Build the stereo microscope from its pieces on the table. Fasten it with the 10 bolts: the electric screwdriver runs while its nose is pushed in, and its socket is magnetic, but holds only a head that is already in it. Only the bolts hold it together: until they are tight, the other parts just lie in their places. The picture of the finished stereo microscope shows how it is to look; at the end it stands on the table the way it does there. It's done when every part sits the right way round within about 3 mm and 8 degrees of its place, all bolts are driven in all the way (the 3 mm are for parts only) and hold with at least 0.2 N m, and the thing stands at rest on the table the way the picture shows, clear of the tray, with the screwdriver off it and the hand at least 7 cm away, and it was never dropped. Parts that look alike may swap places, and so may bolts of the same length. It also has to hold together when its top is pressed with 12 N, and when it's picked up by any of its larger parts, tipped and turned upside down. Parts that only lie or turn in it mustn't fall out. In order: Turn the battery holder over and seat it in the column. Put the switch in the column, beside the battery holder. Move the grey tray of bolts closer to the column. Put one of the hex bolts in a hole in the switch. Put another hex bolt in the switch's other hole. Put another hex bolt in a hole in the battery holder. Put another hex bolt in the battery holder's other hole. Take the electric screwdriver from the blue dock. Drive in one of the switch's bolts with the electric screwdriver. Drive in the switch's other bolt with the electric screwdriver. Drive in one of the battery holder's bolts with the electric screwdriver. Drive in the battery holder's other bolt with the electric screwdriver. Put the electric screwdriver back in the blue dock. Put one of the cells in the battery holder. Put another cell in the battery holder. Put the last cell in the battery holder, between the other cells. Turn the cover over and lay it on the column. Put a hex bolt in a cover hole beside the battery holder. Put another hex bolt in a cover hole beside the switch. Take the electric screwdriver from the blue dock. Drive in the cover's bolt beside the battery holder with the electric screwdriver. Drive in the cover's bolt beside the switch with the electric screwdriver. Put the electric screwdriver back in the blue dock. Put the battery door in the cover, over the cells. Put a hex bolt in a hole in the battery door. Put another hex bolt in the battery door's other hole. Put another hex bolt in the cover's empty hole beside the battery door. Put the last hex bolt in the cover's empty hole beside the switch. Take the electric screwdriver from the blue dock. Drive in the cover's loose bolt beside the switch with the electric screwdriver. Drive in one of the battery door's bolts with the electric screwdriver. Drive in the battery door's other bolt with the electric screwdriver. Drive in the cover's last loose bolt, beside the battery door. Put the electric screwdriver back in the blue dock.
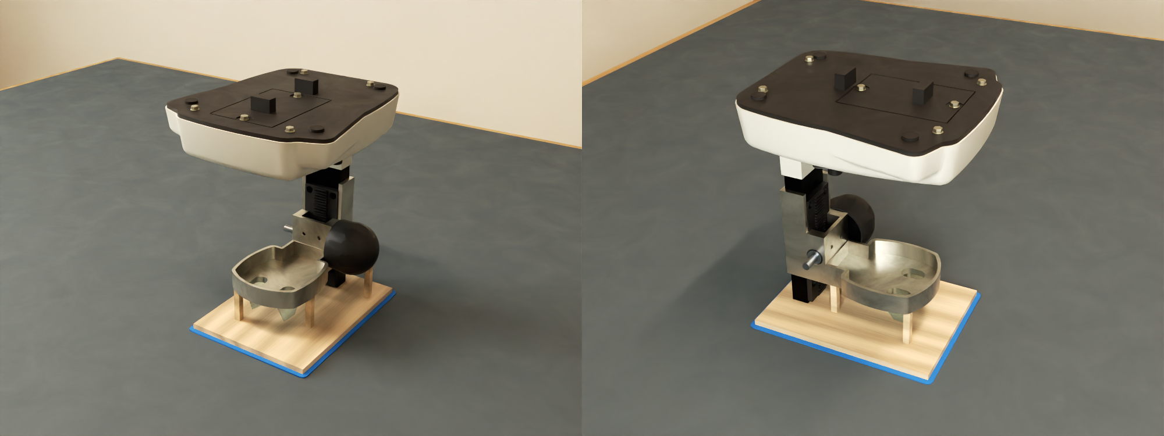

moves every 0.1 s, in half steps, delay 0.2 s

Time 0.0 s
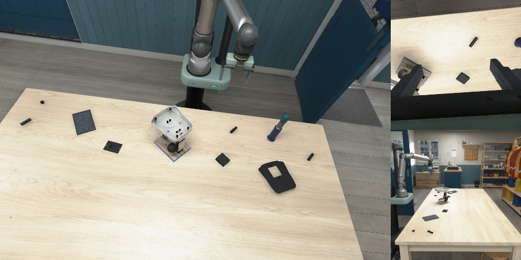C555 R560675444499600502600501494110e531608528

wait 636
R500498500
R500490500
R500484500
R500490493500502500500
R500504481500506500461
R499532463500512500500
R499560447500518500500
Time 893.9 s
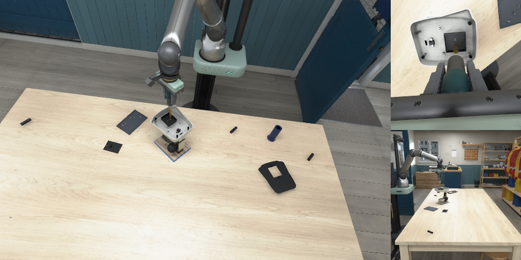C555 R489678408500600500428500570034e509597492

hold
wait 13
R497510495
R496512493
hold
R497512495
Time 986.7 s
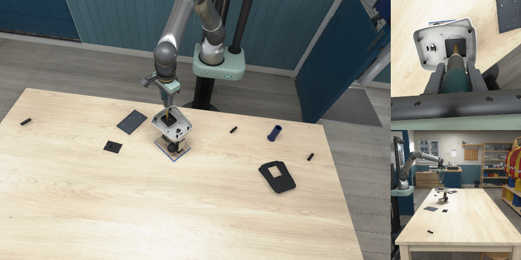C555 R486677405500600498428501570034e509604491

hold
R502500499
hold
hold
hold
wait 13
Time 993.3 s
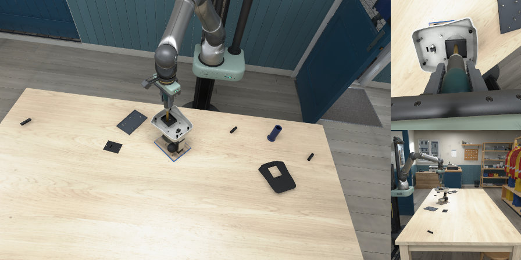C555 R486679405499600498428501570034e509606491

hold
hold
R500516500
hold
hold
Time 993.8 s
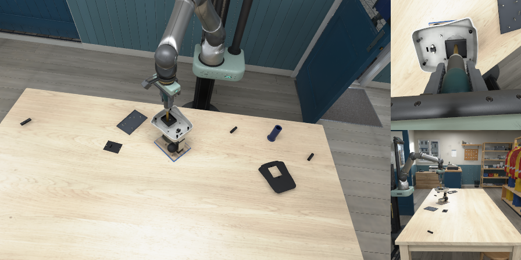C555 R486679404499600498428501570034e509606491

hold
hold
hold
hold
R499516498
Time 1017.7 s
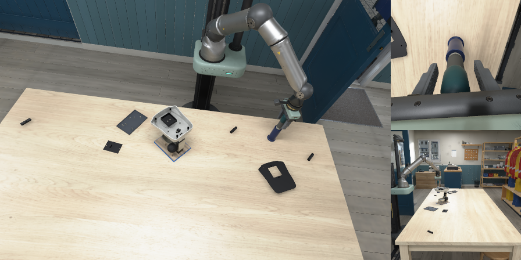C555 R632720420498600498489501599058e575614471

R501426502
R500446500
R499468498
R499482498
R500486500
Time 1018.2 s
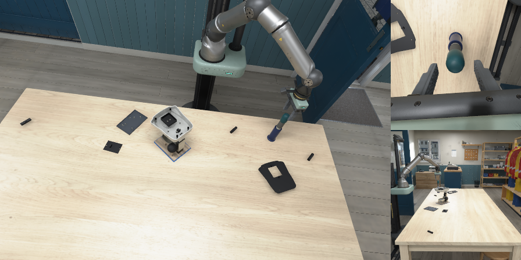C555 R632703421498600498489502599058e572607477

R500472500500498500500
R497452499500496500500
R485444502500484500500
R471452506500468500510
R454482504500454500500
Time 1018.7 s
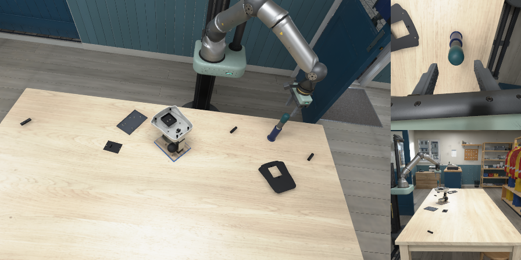C555 R631694420498600498486502599058e570604479

R441516507500442500500
R436540506500436500500
R436552506501434502500
R439560506501434502500
R439564506500432500500
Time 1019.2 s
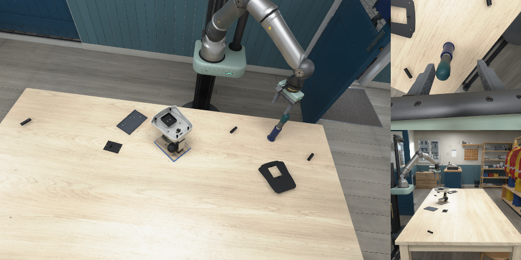C555 R617695422499600497439501579068e559599481

R441564507500432500500
R443566506500434500500
R448568506500432500500
R448568506500432500500
R448570506500432500500
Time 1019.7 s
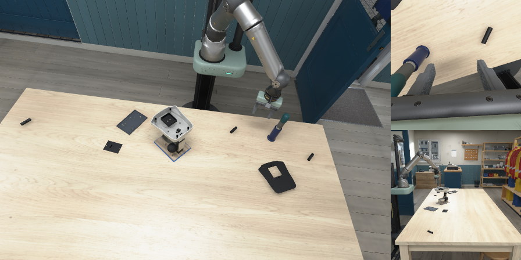C555 R601713424500600497404501526068e548602476

R450574506500432500500
R455576503500432500500
R460576503500432500500
R465576504500434500500
R474572504500440500500
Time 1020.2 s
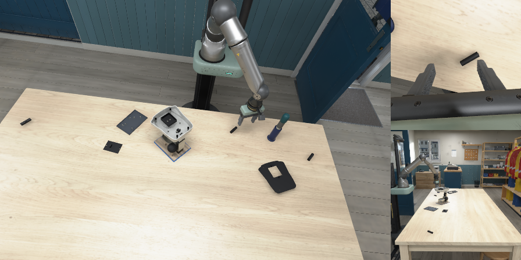C555 R587736425501600499411501455068e535614465

R484554500500456500500
R491532501500474500500
R497514502
R499504503500498500500
hold
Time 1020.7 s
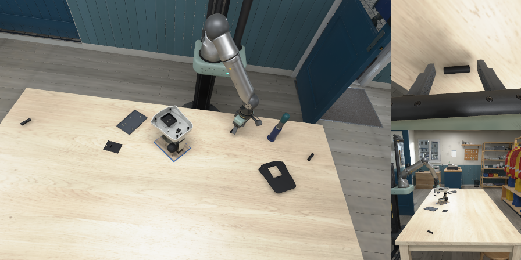C555 R583748426502600500432501427068e532623460

hold
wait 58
R500500500501500502460
R498504501505500504460
R495510503512500512468
R491518508521500523500
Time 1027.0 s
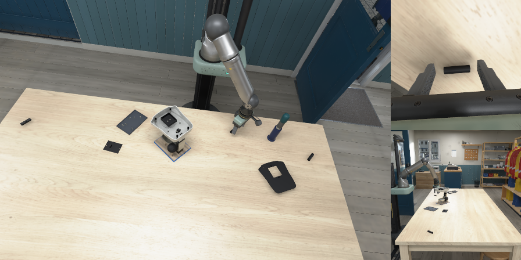C555 R583748426501600500432501427056e532623460

R491520512525500527500
R493516509518500519500
R495510503508500509500
R497508502
R498510501
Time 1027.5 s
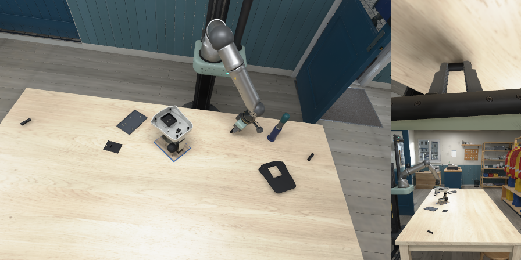C555 R581753428484597517432501427024e539632454

R498508501
R498504504498500497500
R493502509493500492500
R488500512489500490500
R485502514488500488500
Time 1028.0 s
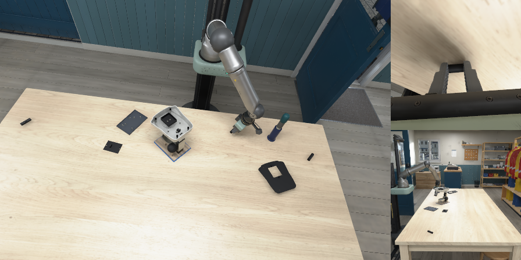C555 R580754429485598515432501427024e537631454

R485502514488500488500
R485502514490500487500
R487502513490500487500
R487504513488500488500
R487504513490500492500
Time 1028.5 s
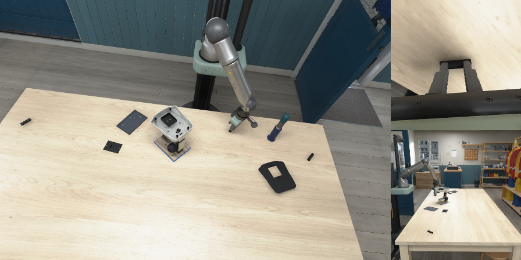C555 R577753432496600505432501426024e531624459

R491504508494500494500
R496502505
hold
R500498500
R502492499
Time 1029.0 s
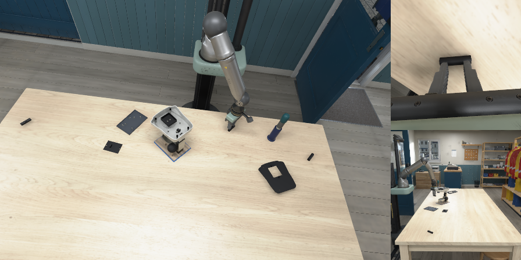C555 R575753434502600499432501426024e530621461

R504488495500500500540
R512484488500500500540
R521482481500502500535
R522484478
R521488481
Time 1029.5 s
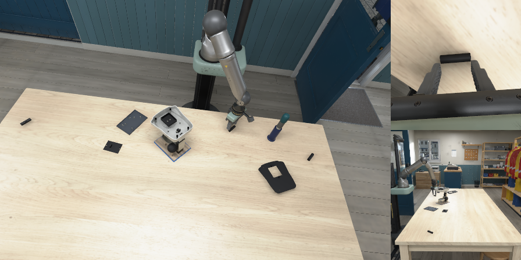C555 R576751433502600499432501426063e530620462

R512492488
hold
R500500500
hold
hold
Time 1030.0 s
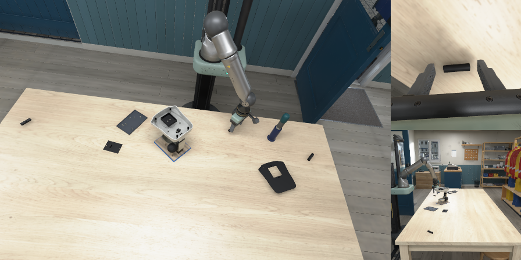C555 R580748429501600499432500427068e531621461

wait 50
R500500500500500500460
R497504502500500500460
R492510507500500500461
R488516512
R487518513
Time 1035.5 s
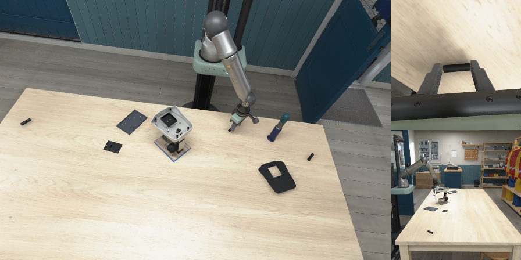C555 R580748429501600499432500427032e531621461

R491516508
R497512502
R498510501
R498508501
R496504505
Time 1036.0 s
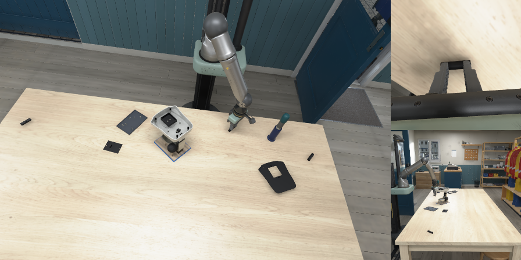C555 R577753432502600499432501427024e531622460

R492502510
R490502511
R490502511
hold
R498500504
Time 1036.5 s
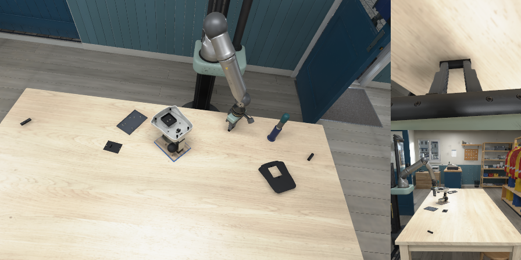C555 R575753433502600499432501427023e530621461

R501498502
R502492499500500500540
R506484494500500500540
R513480487500500500526
R519480482
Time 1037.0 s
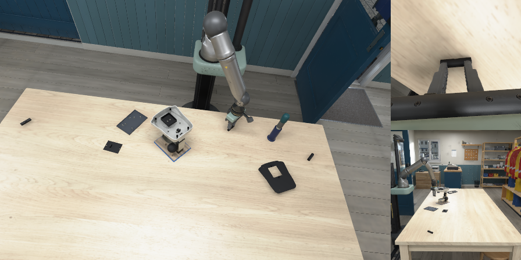C555 R575753434502600499432501427042e530620461

R520484479
R515490486
R507496496
hold
hold
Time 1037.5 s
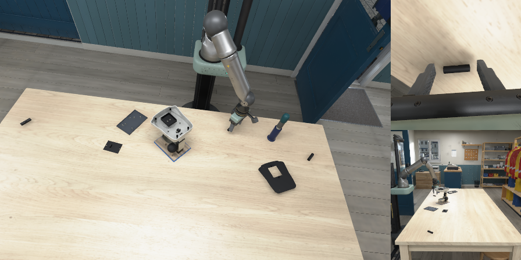C555 R579748430501600499432500427068e530620462

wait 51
R500500500500500500497
R500502500
R498504501
R492508507
R485514514
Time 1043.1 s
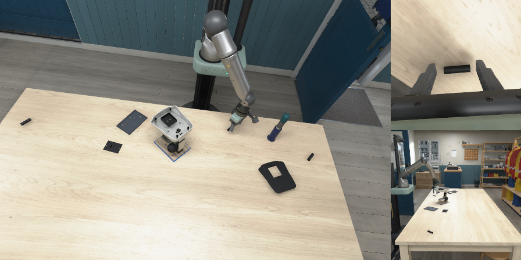C555 R579748430502600499432500427065e531620462

R483518515
R486518515499500498503
R490516511
R495512503500500500497
R498508501
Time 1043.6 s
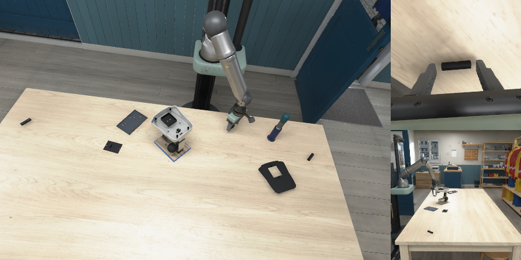C555 R576752433502600499432501427068e530621461

R500504500
R500502500500500500497
hold
R500500500500500500497
hold
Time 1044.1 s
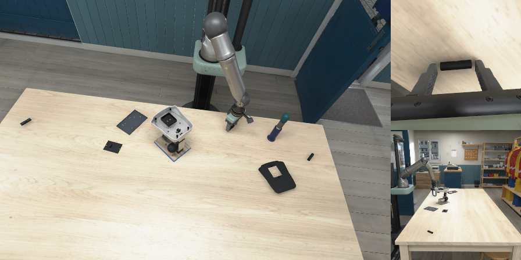C555 R575754434502600499432501427062e530622461

R500500500500500500497
hold
R500500500500500500497
hold
R500500500500500500497
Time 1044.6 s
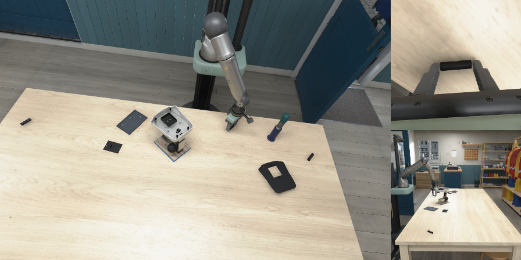C555 R575754434502600499432501427056e530622461

hold
R500500500500500500497
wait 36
R500498500
R500492500
R500482500
R495470499500504500500
R486458497501510502500
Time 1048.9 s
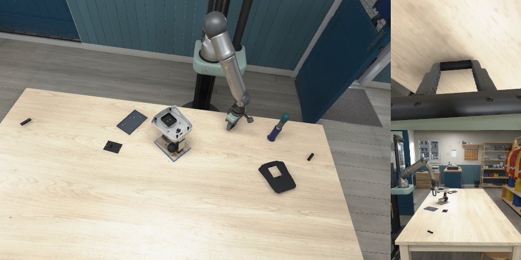C555 R575753433502600499432501427051e530621461

R467444492503520501500
R451432487503532501500
R437428484503538501500
R432426480504540502500
R427426476504540502500
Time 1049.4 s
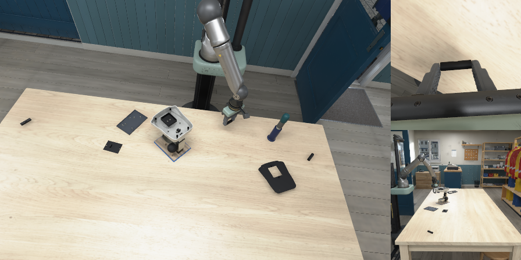C555 R567738431501600500419501441051e523613469

R427428478504540502500
R427430478504542502500
R425430480502542503500
R424432478502540503500
R423432476502540503500
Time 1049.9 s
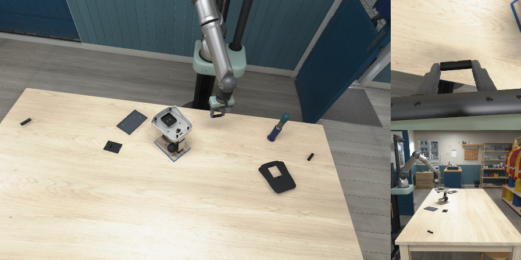C555 R546718425500600503403500477051e514602483

R423434476503540505500
R423436476503540505500
R421440477503540505500
R417444477502540503500
R415450478502540503500
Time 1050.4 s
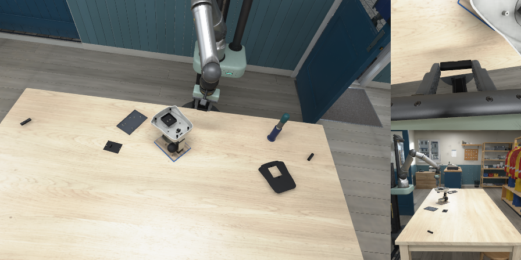C555 R525699418497600505401497516051e512597492

R414456477503538505500
R413474475503538505500
R413496475501540506500
R428524480501538506500
R450548486501532506500
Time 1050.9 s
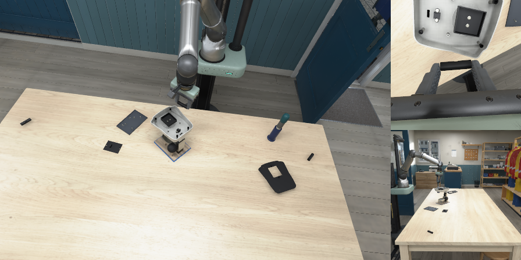C555 R501688412496600509415492552051e508599492

R472556491501524506500
R486548497500514504500
R497532499499506503500
R500518500500502500500
hold
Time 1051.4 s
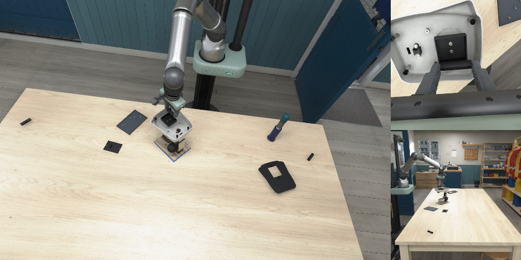C555 R490700409494599511430488570051e504606485

hold
R500500500
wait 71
R500502500
R499504498
R499510498498500501500
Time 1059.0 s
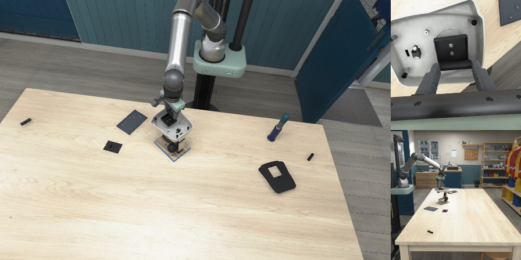C555 R490701409495599511430488570051e503607484

R502514499
R502512499
R502506496
R502504496497500499500
R502504499495500496500
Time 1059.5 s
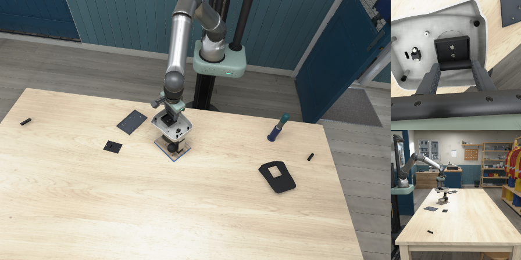C555 R491704409494599510430488570051e503608484

R500502500494500494500
R499502498491500493500
R500504500491500493500
R500504500494500494500
R500506500497500495500
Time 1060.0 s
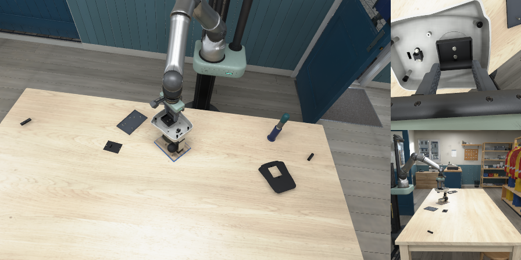C555 R491705408498600506429494571051e501607485

R500506500495500496500
R500504500
R500504500499500498500
hold
R500504500
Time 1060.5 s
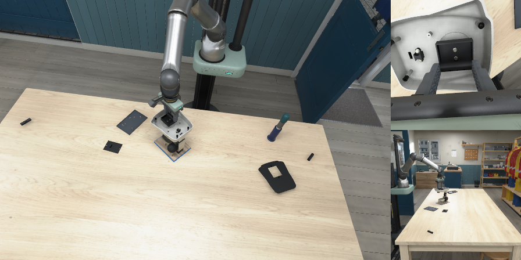C555 R491706408502600501429501571051e499607487

hold
hold
hold
hold
hold
hold
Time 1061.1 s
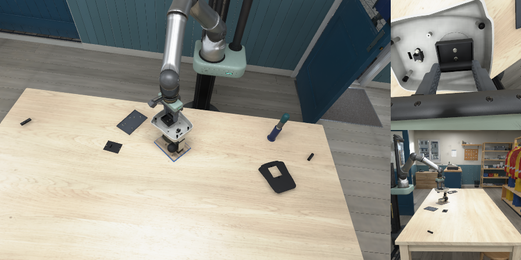C555 R491707408503600501429501571051e499608487

hold
hold
hold
hold
hold
hold
hold
hold
hold
hold
hold
hold
hold
hold
hold
hold
hold
hold
R501498502
hold
R500500500
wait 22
R500500500500500500509
hold
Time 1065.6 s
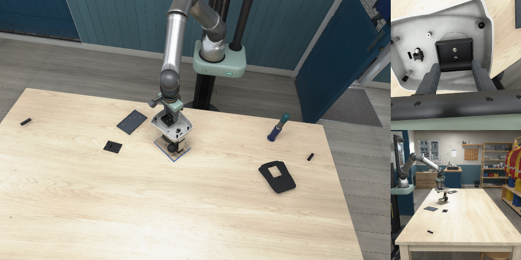C555 R491707409503600501429501571051e499607487

hold
hold
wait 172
R500494500
R500486500
R500478500
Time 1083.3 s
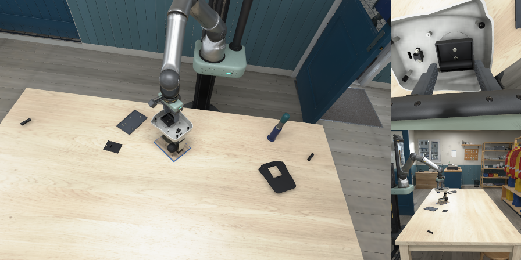C555 R491707409503600501429501571060e499607487

R500472500
R500466500
R500462500
R500462500
R500474500
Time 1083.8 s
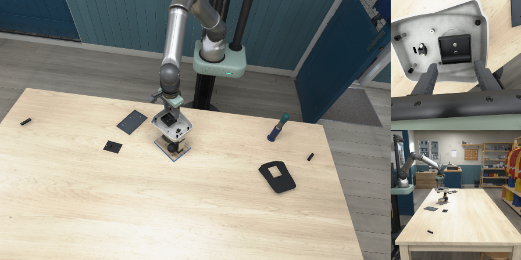C555 R491699409502600501429501571060e500605489

R500488500
R500496500
hold
hold
hold
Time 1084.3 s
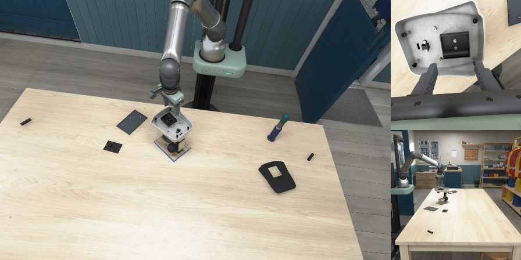C555 R491694409503600501429501571060e501603491

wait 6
B500506500
B500518500
B500532500
B501545500
B501553500
B500558500
